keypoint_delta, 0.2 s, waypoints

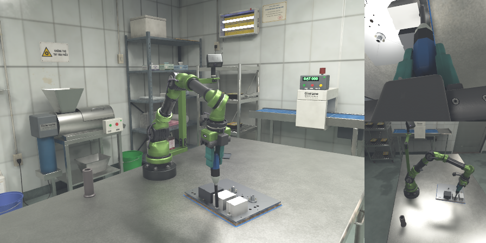R 104 306 910, -4 99 16, -82 6 -57, 30. Camera 1259, 0 18 98, 100 2 0

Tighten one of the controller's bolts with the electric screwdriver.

R498505501477502482526499517
